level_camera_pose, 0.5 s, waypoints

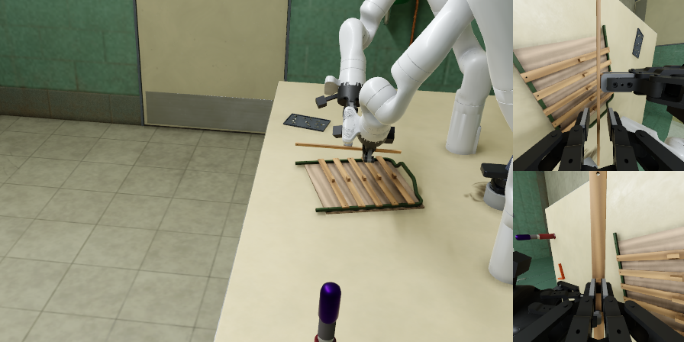R 267 698 1469, -8 71 -70, 9 71 70, 7. L 312 704 1428, 9 71 70, 8 -71 70, 26. Camera 884, 1 48 88, 100 -3 0
R567675617492571430509571570007 L578676607509571570508429570026

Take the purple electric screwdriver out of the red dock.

R567675617492571430509571570000 L577671600508571570509430571060
